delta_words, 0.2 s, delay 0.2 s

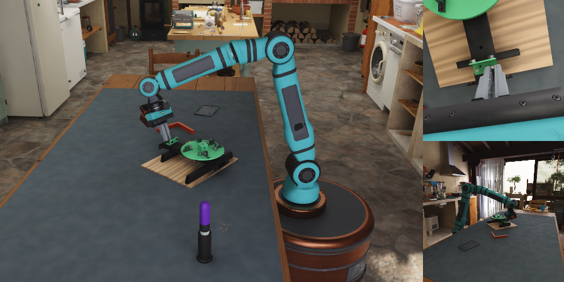R -180 758 1633, 31 92 -24, -63 1 -78, 6. Base. Camera 846, 0 43 90, 100 -1 0

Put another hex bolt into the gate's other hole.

R down 5 near 1 tipaway 0 close 6
